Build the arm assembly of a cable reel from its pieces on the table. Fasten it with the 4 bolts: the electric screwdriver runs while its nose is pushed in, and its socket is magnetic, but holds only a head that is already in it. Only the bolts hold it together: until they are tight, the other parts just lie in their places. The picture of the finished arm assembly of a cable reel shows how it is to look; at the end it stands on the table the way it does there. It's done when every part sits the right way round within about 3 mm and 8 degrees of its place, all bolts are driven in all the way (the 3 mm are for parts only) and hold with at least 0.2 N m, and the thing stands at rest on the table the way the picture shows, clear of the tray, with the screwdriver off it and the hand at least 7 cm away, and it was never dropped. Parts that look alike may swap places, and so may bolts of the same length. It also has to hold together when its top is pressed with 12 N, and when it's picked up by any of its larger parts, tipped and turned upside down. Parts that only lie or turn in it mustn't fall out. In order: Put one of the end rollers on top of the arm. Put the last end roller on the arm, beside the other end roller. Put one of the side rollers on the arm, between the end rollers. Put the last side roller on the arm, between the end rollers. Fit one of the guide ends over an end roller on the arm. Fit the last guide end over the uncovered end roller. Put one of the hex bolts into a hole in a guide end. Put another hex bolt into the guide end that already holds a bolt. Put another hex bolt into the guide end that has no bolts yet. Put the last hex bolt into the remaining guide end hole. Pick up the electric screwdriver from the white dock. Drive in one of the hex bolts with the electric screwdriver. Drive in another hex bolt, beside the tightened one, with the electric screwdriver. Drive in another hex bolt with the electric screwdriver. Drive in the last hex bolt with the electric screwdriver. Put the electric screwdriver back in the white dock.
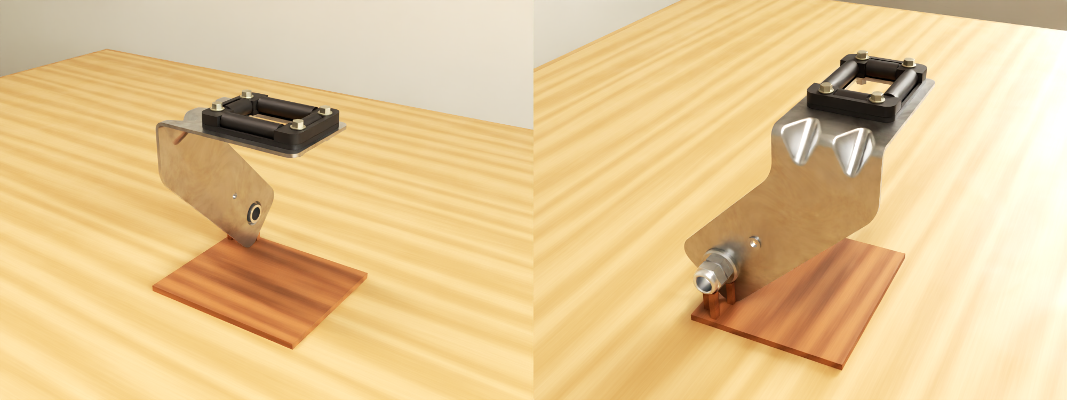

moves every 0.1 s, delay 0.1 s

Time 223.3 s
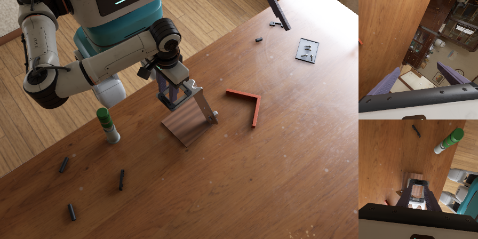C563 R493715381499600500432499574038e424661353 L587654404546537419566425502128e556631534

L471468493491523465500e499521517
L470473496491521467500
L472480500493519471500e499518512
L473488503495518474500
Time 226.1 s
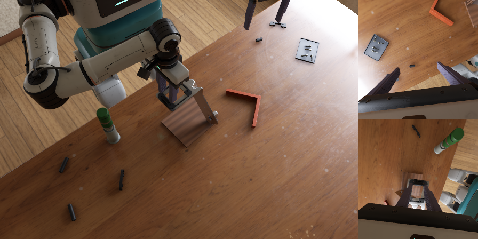C563 R492715381499600500432499574038e424661353 L581736474495599491407492464128e555667550

L507503513506500497500e501503500
L504502508504500498500
L502501503
L501500501
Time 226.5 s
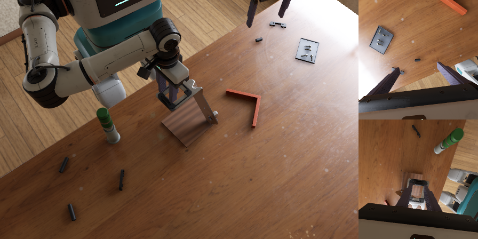C563 R493715381499600500432499574038e424660353 L584738480500600499407499463128e555668550

hold
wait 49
R500499500
R499497499
R497495497500501500500 L500501500500500500460
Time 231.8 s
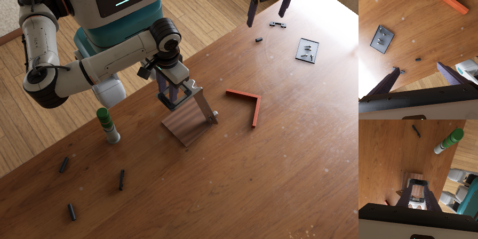C563 R493715381499600500432499574038e424660353 L584738481500600500407500463128e555667550

R491494491500502500500 L500506500500500500460
R483495483500503500535 L500513500500500500460
R475497475500503500500 L500524500500500500460
R469500470500503500500 L500532500500500500460
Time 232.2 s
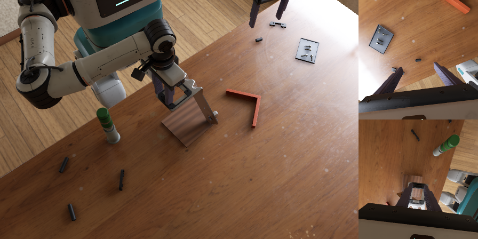C563 R489713377499600500434499576038e419660352 L584741481500600500407500463096e555667550

R468502467500503500500 L500533500500500500470
R468504466500503500500 L499530500
R468507467500504500500 L499521500
R467512468500504500500 L500511500
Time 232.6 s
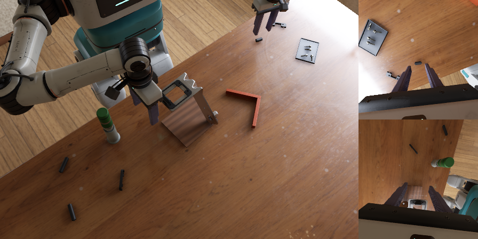C563 R477713364500600500437500578073e403662349 L584753481499600500407499463047e557667547

R468517468500504501500
R470520468500503501500
R471522468500503500500
R471523469499504500500 L500500500
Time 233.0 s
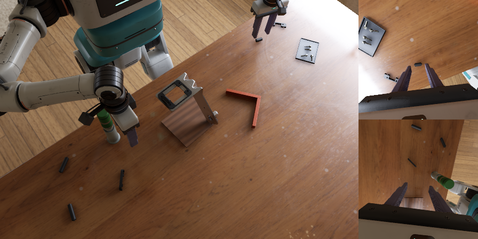C563 R461720348500600501442499582073e387667350 L584758481500600500407500463047e558667547

R471524469499504500500
R471524468500503500500
R471524469500503500500e480504507
R471524470499504500500
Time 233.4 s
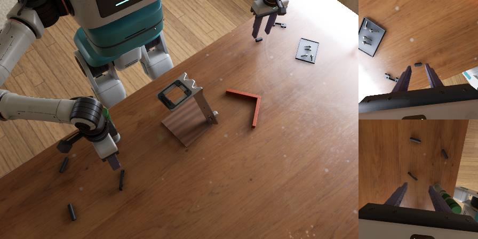C563 R448731334500600501447499585073e376671353 L584758481500600500407500463047e558667547

R471523470499504500500
R470523470500504500500
R471523470500503500500
R471523470499503500500
